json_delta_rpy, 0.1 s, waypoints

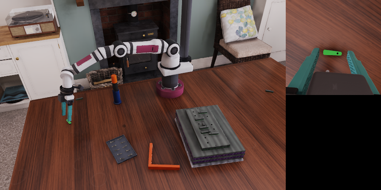R 115 -622 806, 13 -25 -96, -89 -46 0, 55. Camera 1127 -416 1604, -79 17 -59, 25 97 -5

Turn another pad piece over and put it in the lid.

{"arm": {"position": {"x": 0.2, "y": -0.4, "z": -2.1}, "rotation": {"roll": -0.3, "pitch": 0.0, "yaw": 0.1}}}
